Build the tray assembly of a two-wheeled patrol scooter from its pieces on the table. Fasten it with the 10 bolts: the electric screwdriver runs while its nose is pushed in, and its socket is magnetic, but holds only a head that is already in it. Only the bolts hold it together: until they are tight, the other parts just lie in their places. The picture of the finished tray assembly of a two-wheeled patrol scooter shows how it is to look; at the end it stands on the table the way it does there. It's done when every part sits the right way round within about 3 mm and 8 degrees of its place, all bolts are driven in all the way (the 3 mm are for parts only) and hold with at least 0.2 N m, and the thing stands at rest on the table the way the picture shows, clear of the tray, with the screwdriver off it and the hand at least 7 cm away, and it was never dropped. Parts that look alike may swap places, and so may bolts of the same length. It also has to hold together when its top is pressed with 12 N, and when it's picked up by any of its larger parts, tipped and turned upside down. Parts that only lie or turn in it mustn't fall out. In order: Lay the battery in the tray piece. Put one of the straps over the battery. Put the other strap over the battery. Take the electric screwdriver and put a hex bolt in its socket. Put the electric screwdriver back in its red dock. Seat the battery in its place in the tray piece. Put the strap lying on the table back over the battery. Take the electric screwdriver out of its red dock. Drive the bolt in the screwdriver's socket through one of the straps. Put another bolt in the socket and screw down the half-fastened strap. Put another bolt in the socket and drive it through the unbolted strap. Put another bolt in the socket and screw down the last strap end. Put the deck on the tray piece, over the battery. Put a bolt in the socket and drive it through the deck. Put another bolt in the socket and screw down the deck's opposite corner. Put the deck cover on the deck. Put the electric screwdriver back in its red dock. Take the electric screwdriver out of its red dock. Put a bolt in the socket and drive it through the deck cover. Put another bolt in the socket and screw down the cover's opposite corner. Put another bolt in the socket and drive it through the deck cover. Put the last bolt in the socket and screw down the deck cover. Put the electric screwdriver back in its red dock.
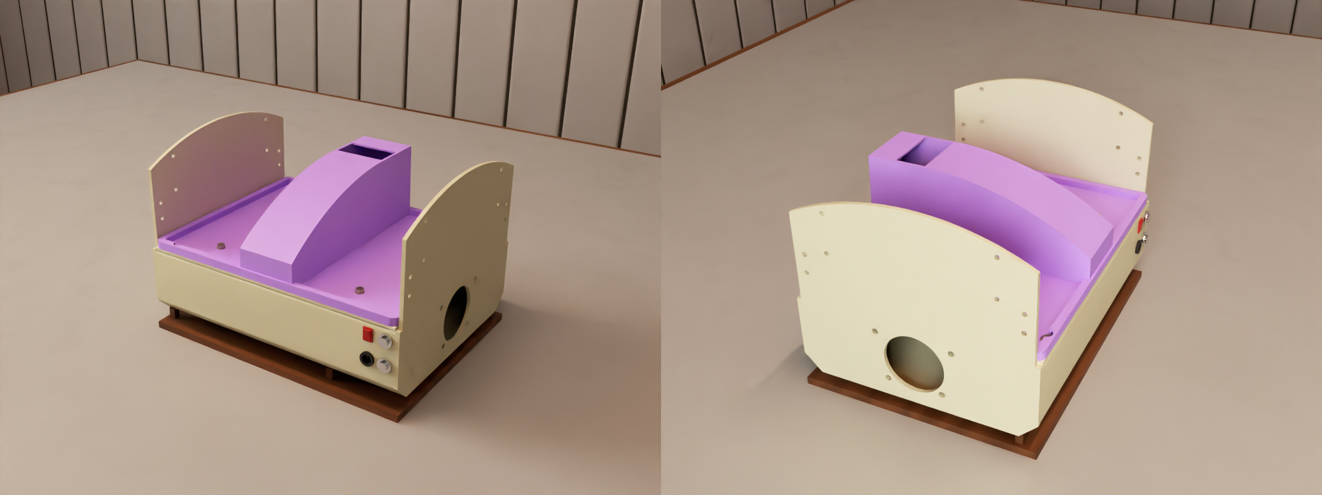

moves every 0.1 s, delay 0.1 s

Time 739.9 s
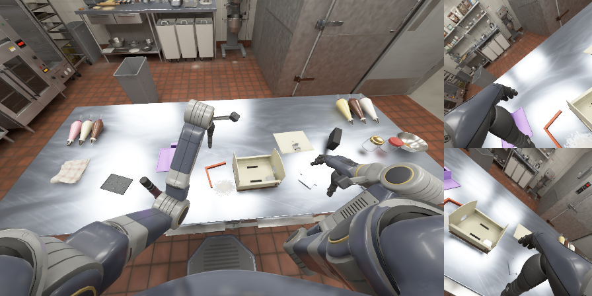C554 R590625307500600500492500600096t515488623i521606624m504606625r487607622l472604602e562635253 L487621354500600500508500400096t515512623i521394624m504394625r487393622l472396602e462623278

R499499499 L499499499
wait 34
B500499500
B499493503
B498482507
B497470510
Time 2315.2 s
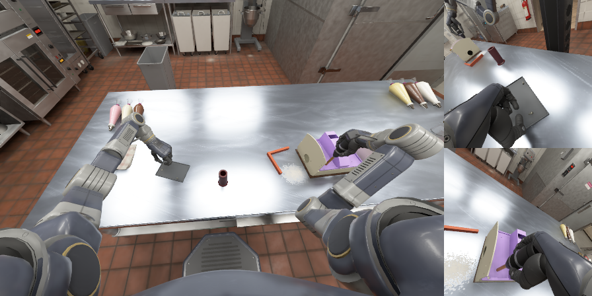C554 R620623335501600503526497596027t515527623i523570625m507569624r490543556l478541551e574627274 L428664343491598484405496532003t518466607i518440608m506456574r490460566l479461559e410601289

hold
hold
hold
hold
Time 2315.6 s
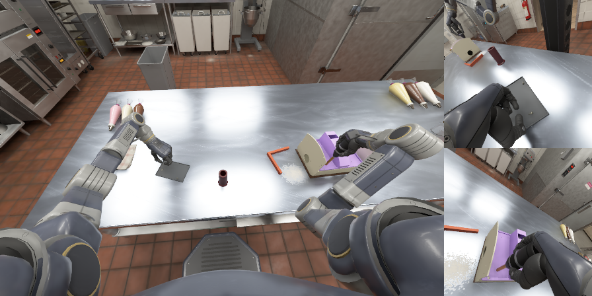C554 R620623335501600503526497596027t515527623i523570625m507569624r490543556l478541551e574627274 L428664343491598484405496532003t518466607i518440608m506456574r490460566l479461559e410601289

hold
hold
hold
R501506498 L500503497500504500500
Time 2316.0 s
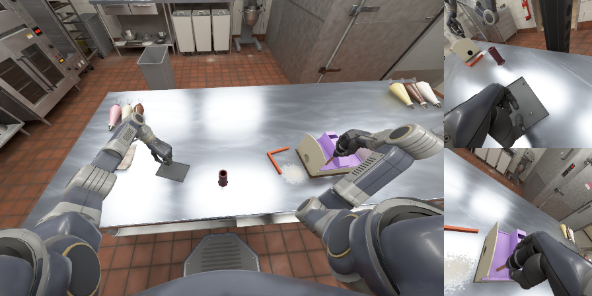C554 R620623335501600503526497596027t515527623i523570625m507569624r490543556l478541551e574627274 L428664343491598484405496532003t518466607i518440608m506456574r490460566l479461559e410601289

R501503498 L498507493501510501500
R500498499 L497510491501515501500
R500493499t503529489 L496512490500516500500
R500490500 L496512492500512500500
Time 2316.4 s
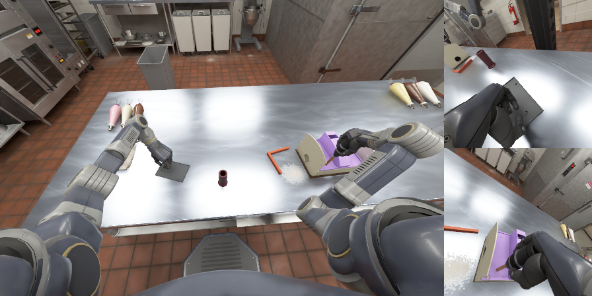C554 R620622335501600502526498596027t515527623i523570625m507570624r490543556l478541551e575626275 L426669339487598487413495550003t518466607i518440608m506456574r490460566l479461559e411602289

R500487500m499485494 L498510495500506500500
R499489498 L498507497
L498505498
L499503499
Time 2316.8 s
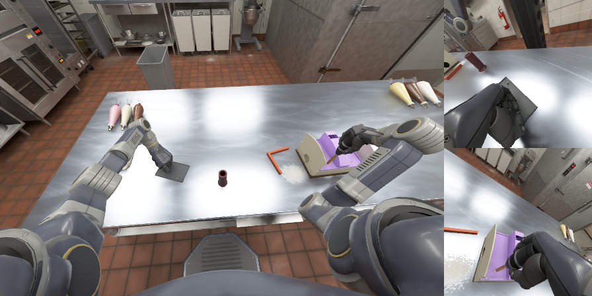C554 R620619335501600502526498596027t515527623i523570625m506570624r490543556l478541551e576625277 L425672338487598487416496554003t518466606i518440608m506456574r490460566l479461559e413602290

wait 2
Li500499500
Lt499501501
hold
L499502498500500500500
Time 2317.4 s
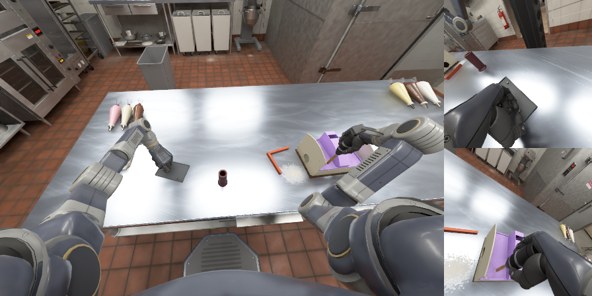C554 R620619335501600502526498597027t515527623i523570625m506570624r490543556l478541551e576625277 L425672338486598488416495555002t518465606i518440607m506456574r490460566l479461559e413602290

Lt499497501i500504501
hold
Lt500497500i500505500
Lt500498500i500505500
hold
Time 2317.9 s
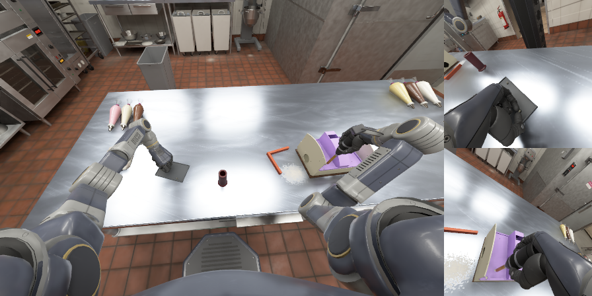C554 R620619335501600502526498596027t515527623i523570625m506570624r490543556l478541551e576625277 L425672338486598487416495555000t517462606i519445607m506456574r490460566l479461559e413602290

Lt500503500i500500501
Lt500499499i500502499m500500499r500500499l500500499
Lt501498499i501503499m500500497r500500497l501500497
hold
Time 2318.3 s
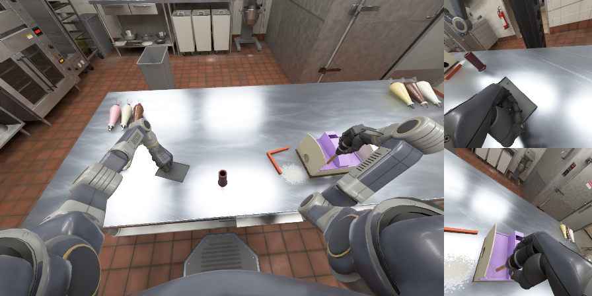C554 R620619335501600502526498596027t515527623i523570625m506570624r490543556l478541551e576625277 L425673338486598487416495555000t517461605i519448607m507456573r490460565l479461558e413602290

Lm500500497r500500497l501500497
Lt500497499m500500497r500500497l500500498
Li500502499m500500497l500500498
Lm500500497r500500497l500499498
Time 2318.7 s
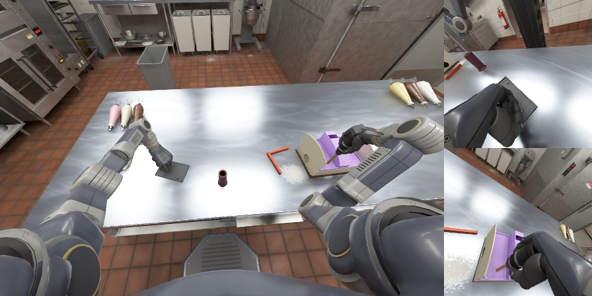C554 R620619335501600502526498596027t515527623i523570625m506570624r490543556l478541551e576625277 L425673338486598487416495555000t518461606i520448607m507456569r491460561l479461555e413602290

Lm500500497l500499498
R499498499 Lm500500497r499499498
Lm500500497l500499499
Lm500499498l500499499
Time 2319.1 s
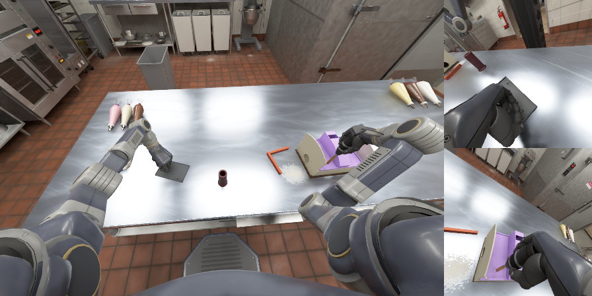C554 R620619335501600502526498596027t515527623i523570625m506570624r490543556l478541551e576625277 L425673338486598487416495555000t517461605i520448607m507456565r490459559l479460553e413602290

Rt504529489 Lr500499499
hold
Rt503529489 Lr500499499
hold
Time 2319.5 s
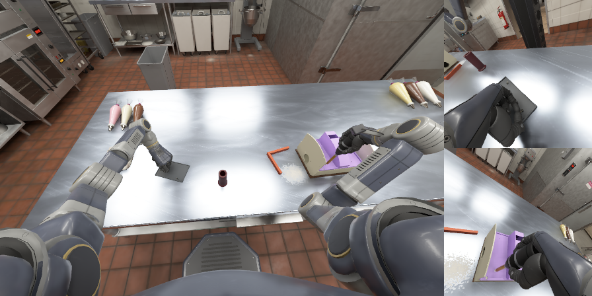C554 R620619335501600502526498596027t517527624i523570625m506569624r490543556l478541551e576625277 L425673338486598487416495555000t517461605i520448607m507455564r490458557l479459552e413602290

hold
Lt500498499
Lt500499500i500501500
Lt500501500i500499500
Lt500503500i500497500
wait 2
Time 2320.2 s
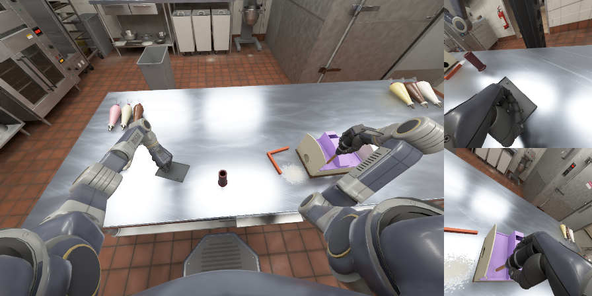C554 R620619335501600502526498596027t517527624i523570625m506569624r490543556l478541551e576625277 L425673338486598487416495555000t517462605i520447606m507455564r490458557l479459552e413602290

Rt501529489
L499499499t500502501e498497502
L499498498t500503501
L498498497i499499501
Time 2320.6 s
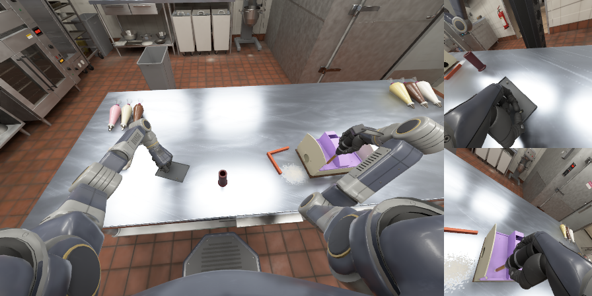C554 R620618335501600502526498597027t516527624i523570625m506569624r490543556l478541551e577625277 L425672338486598487416495555000t517463605i520446607m507455564r490458557l479459552e412601290

L498500496
L498502497t500500501
Lt500500501
L499502499i500500499
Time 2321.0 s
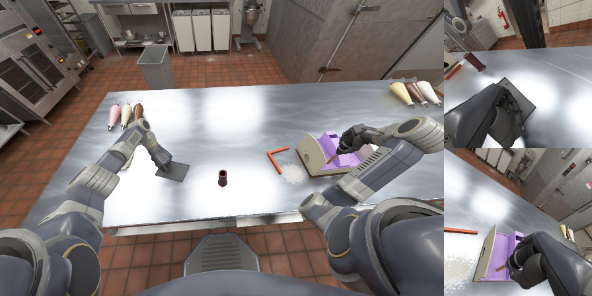C554 R620618335501600502526498596027t516527624i523570625m506569624r490543556l478541551e577625277 L424672338486598488416495555000t517464605i519445607m507455564r490458557l479459552e411602289

hold
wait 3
Lt500501502
Lt500497502i500503502m500501510r500502509l500502507
Lt500496502
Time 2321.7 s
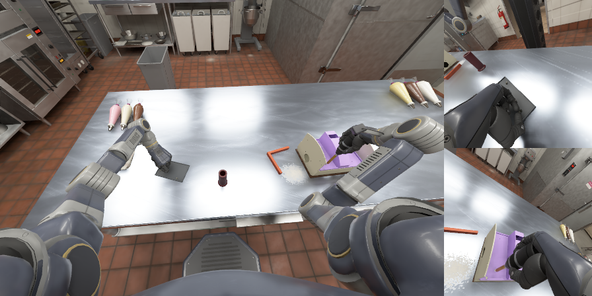C554 R620618335501600502526498597027t516527624i523570625m506569624r490543556l478541551e576625277 L424672338486598488416495554000t518464605i519445606m507455565r490458558l479459552e411602289

Li500504501
Lt500496500
Lt500499499i500501499
Lt501497498i501503498m500500497r500500497l501500498
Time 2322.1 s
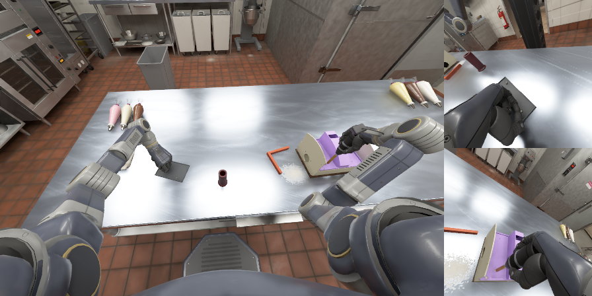C554 R620618335501600502526498596027t516527624i523570625m506569624r490543556l478541551e576625277 L424672338486598487416495554000t518460607i519448608m507456574r490460566l478461559e411601290

hold
Lt500497498m500500497r500500497l501500497
Lm500500497r500500497
Lm500500497r500500497l500500498
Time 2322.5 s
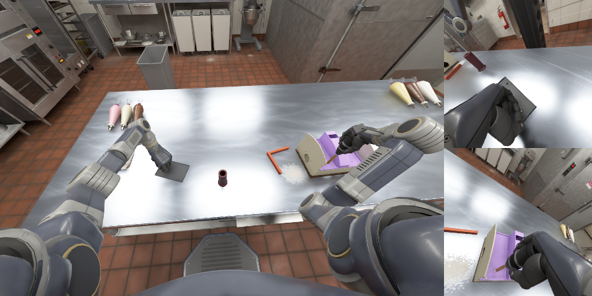C554 R620618335501600502526498597027t516527624i523570625m506569624r490543556l478541551e576625277 L424672338486598487416495554000t518460606i520448607m507456571r490460563l479461557e411601289

Lm500500497r500500497l500500498
Lm500500497r500500497l500499498
Lm500500497r500499498l500499498
Lr500499498
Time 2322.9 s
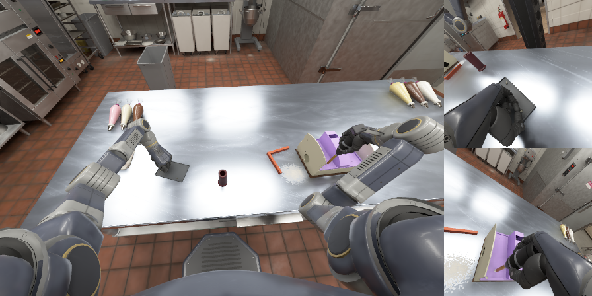C554 R620618335501600502526498596027t516527624i523570625m506569624r490543556l478541551e576625277 L424672338486598487416495554000t518461606i520448607m507456567r490460559l479460554e411602289

Lm500499498l500499499
Lr500499499l500499499
hold
Lr500499499
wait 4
L499501498
L499497497
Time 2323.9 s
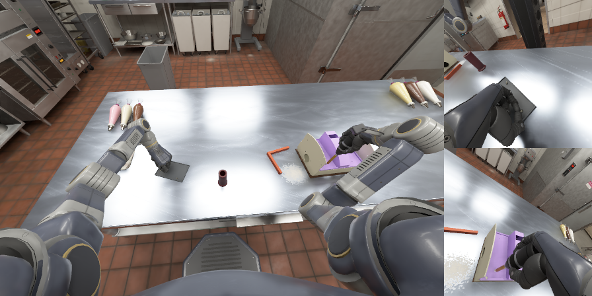C554 R620618335501600502526498596027t516527624i523570625m506569624r490543556l478541551e576625277 L424672338486598487416495554000t518461606i520448607m507455564r490458557l478459552e411602289

L499492497
L499489498i500504498
L500490499
L500494498
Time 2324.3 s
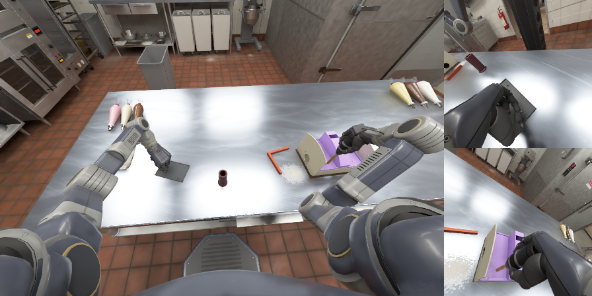C554 R620618335501600502526498597027t516527624i523570625m506569624r490543556l478541551e577625277 L424669337486598487416495555000t517461606i519448608m507455564r490458557l478459552e410602288

hold
hold
hold
hold
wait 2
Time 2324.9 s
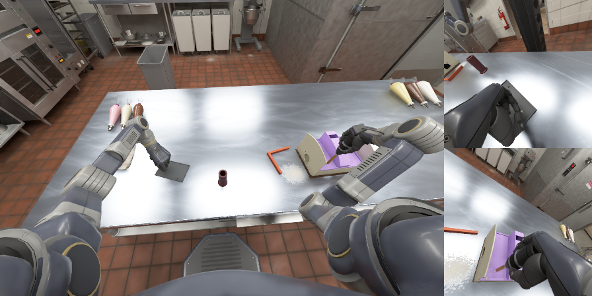C554 R620618335501600502526498596027t516527624i523570625m506569624r490543556l478541551e577625277 L424668337486598487416495554000t517461606i519448608m507455564r490458557l478459552e409602288

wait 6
Lt501497499
hold
Ri499485496
hold
hold
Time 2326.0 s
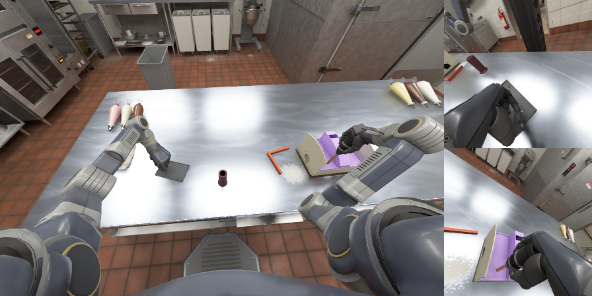C554 R620618335501600502526498597027t516527624i524570625m506569624r490543556l478541551e577625277 L424668337486598487416495554000t518461606i519448608m507455564r490458557l478459552e409602288

hold
hold
hold
Rt503529489
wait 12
Ri497485496
hold
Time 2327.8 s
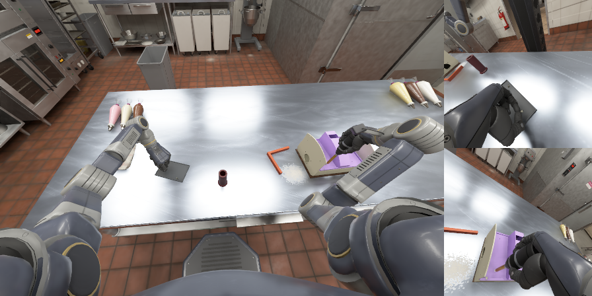C554 R620618335501600502526498596027t516527624i524570625m506569624r490543556l478541551e577625277 L424668337486598487416495554000t518461606i519448608m507455564r490458557l478459552e409602288

R498496501 L500498500500498500500
R496490509t503529489 L502495502498490501500
R494482519e502488518 L504492504495481502500
R491473528 L505490506492472502500
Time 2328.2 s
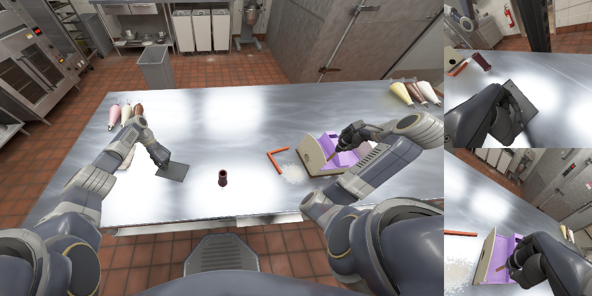C554 R618615340501600502526498597027t516527624i523570625m506569624r490543556l478541551e577623281 L425666338487597481409496541000t518461606i519448608m507455564r490458557l478459552e410601288

R489468534 L505488508490466502500
R487468536 L505487508489464501500
R485470535 L506487507489463499500
R483472532 L505487505489463497500e490507486
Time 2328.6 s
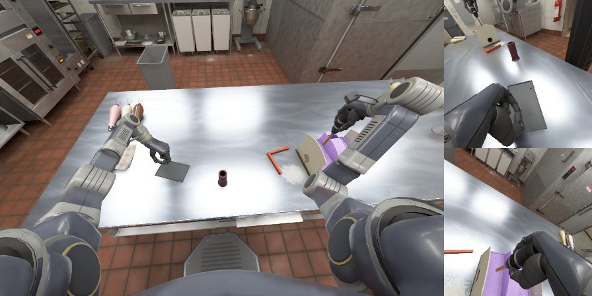C554 R613602356500600501526499597027t516527624i523570625m506569624r490543556l478541551e580612293 L428661341502592462401497488000t518461606i519448608m507455564r490458557l478459552e409602287

R479474529 L505486505490464496500
R471478526 L506486506491464495500
R463484522 L507487506491464493500
R458491516501500500500 L508487506490464490500
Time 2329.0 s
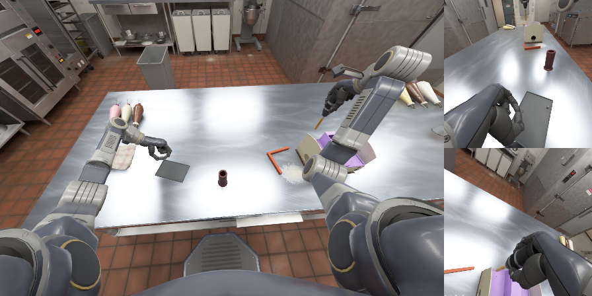C554 R600593368501600501526498597027t516527624i523570625m506569624r490543556l478541551e576605302 L432655344533584458422499437000t518461606i519448608m507455564r490458557l478459552e405609276

R455495511502500500500 L511486507491465488500e502522472
R455496509 L515485508491466486500
R455496509 L520485509492468483500
R455497507 L528487511493471478500
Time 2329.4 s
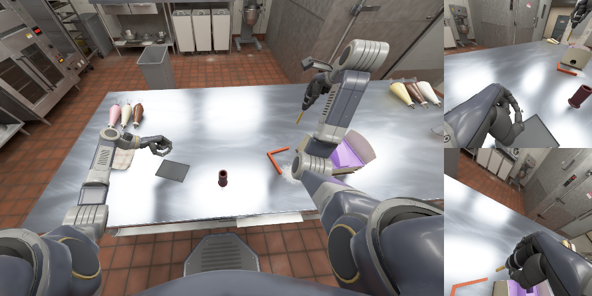C554 R580592373501600503526497596027t516527624i523570625m506569624r490543556l478541551e568605305 L441647349569568474464501407000t518461606i519448608m507455564r490458557l478459552e409620263

R454497505500500501500 L535489512494475475500
R454497504 L539491513495480474500
R454498503 L540491513497484473500
R454499501 L541491512500485472500
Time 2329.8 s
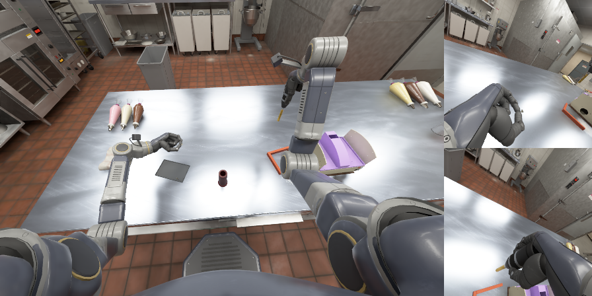C554 R559591376500600503526497596027t516527624i523570625m506569624r490543556l478541551e558605307 L458642357594533496496501400000t518461606i519448608m507455564r490458557l478459552e423629256

R454499500501500501500 L542491511501485473500
R454498499 L543491510503485474500
R453497498 L541490510504486476500
R452496498 L535491509504488480500
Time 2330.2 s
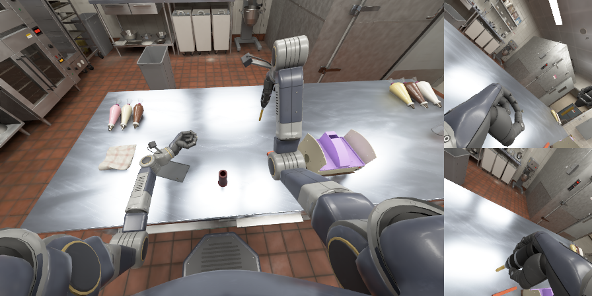C554 R538591376499600504527497596027t516527624i523570625m506569624r490543556l478541551e548604307 L476636363598493518518501402000t518461606i519448608m507455564r490458557l478459552e436634251

R451496497 L526491506503491485500
R452499496 L514490502502495492500
R453500495501499501500 L504489500
R453500494 L501493499500499499500
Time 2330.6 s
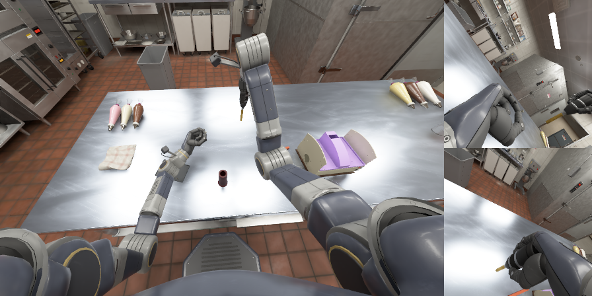C554 R517591374499600504526496597027t516527624i523570625m506569624r490543556l478541551e538602307 L483631365594479526527501404000t518461606i519448608m507455564r490458557l478459552e440635250

R453499493
R453498493t502528489
R455499491
R458501484
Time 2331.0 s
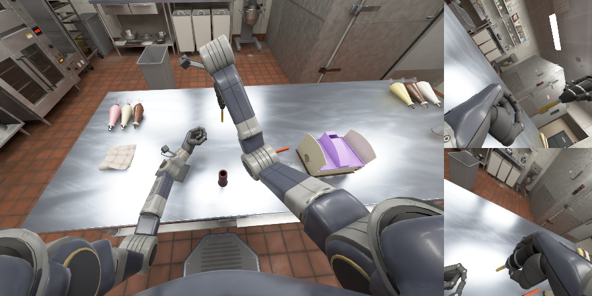C554 R496592372499600504526496597027t516527623i523570625m506569624r490543556l478541551e527598306 L483631365594478527527500404000t518461606i519448608m507455564r490458557l478459552e440635250

R463503480501500501500
R473505479
R484505482
R493502490
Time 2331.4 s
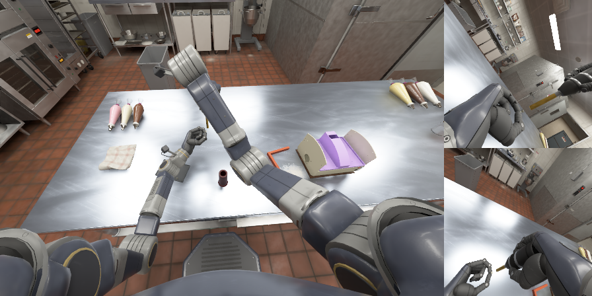C554 R483594363498600505526496597027t516527623i523570625m506569624r490543556l478541551e521600302 L484631366594478527527500404000t518461606i519448608m507455564r490458557l478459552e441635250

hold
hold
hold
hold
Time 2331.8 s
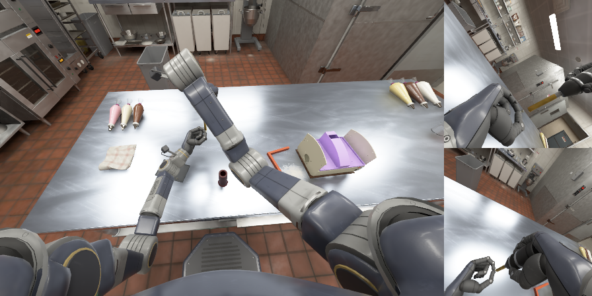C554 R482594363498600505526496597027t516527623i523570625m506569624r490543556l478541551e521600302 L483631366594478527527500404000t518461606i519448608m507455564r490458557l478459552e440635250

hold
Lt500496498
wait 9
Rt501528489
hold
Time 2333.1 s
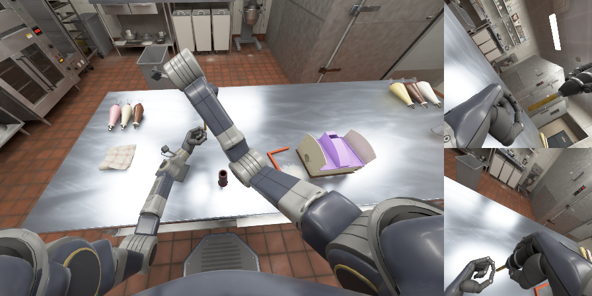C554 R482594363498600505526496597027t516527623i523570625m506569624r490543556l478541551e521600302 L483631366594478527527500404000t518461606i519448608m507455564r490458557l478459552e440635250

hold
hold
Rt503528489
hold
hold
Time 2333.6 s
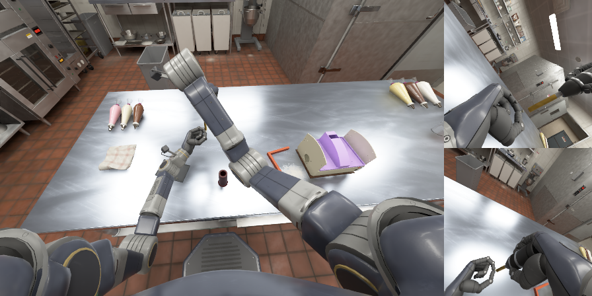C554 R482594363498600505526496597027t515527623i523569625m506569624r490543556l478541551e521600302 L483631366594478527527500404000t518461606i519448608m507455564r490458557l478459552e440635250

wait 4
L500498498
L500495496501500501500
L501494495
L501495496
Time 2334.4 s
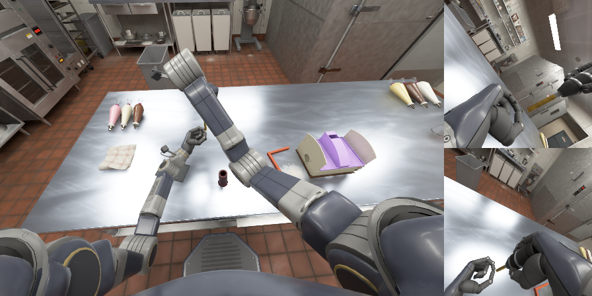C554 R482594363498600505526496597027t515527623i523569625m506569624r490543556l478541551e521600302 L483630365594479526527501404000t518461606i519448608m507455564r490458557l478459552e441635249

hold
L500498499
hold
hold
L501499499
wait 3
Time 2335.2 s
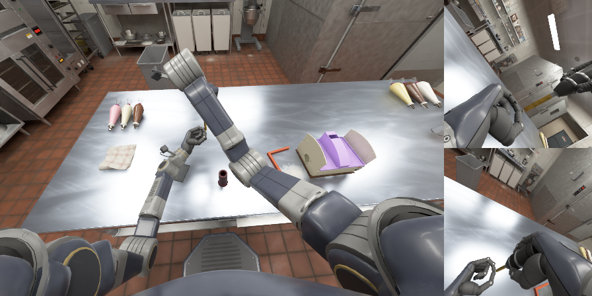C554 R482594363498600505526496597027t515527623i523569625m506569624r490543556l478541551e521600302 L483629364594479526527501404000t518461606i519448608m507455564r490458557l478459552e441635248

hold
hold
hold
Rt503528489
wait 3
L500499499499500500500
L500498499
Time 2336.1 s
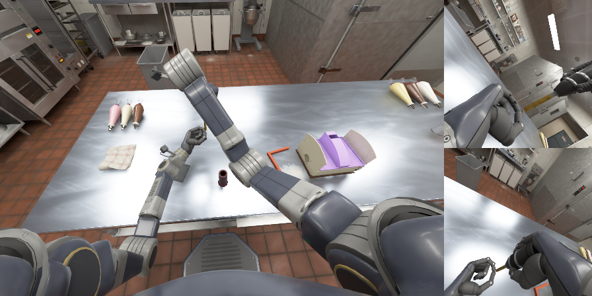C554 R482594363498600505526496597027t516527623i523569625m506569624r490543556l478541551e521600302 L483629364594479526527501404000t518461606i519448608m507455564r490458557l478459552e441635248

L500496498
L501495498
L501495499e495499502
L502495499
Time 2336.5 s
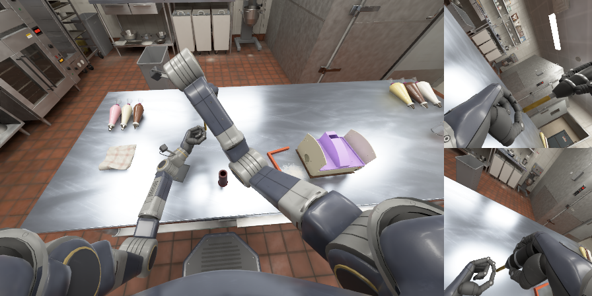C554 R482594363498600505526496597027t516527623i523570625m506569624r490543556l478541551e521600302 L483628364594479527527500404000t517461606i519448608m507455564r490458557l478459552e440635248

L501494499
L501495499
L501495499
hold
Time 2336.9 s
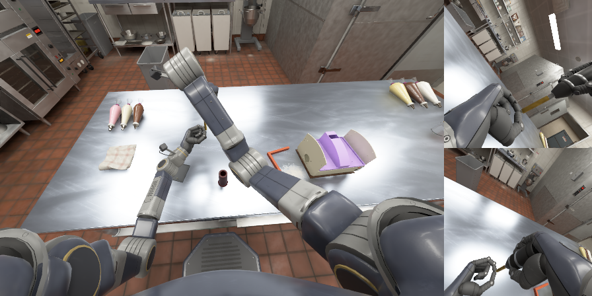C554 R482594363498600505526496597027t516527623i523569625m506569624r490543556l478541551e520599302 L484627364594479527527500404000t517461606i519448608m507455564r490458557l478459552e440635248

L501496499
L501498499
L501502499
L501505499
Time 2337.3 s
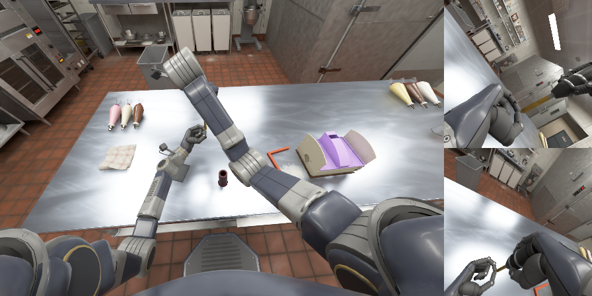C554 R482594363498600505526496597027t516527623i523570625m506569624r490543556l478541551e520599302 L484627364594479527527500404000t517461606i519448608m507455564r490458557l478459552e440635248

Rt503528489 L500507498
L500506498
hold
hold
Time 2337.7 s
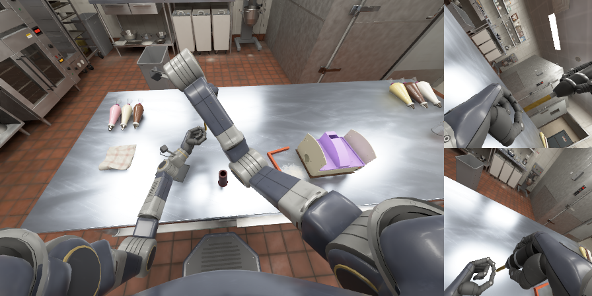C554 R482595363498600505526496597027t516527623i523570625m506569624r490543556l478541551e521600302 L483629364594479527527500404000t517461606i519448608m507455564r490458557l478459552e440635248

hold
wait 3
Li501503499
hold
hold
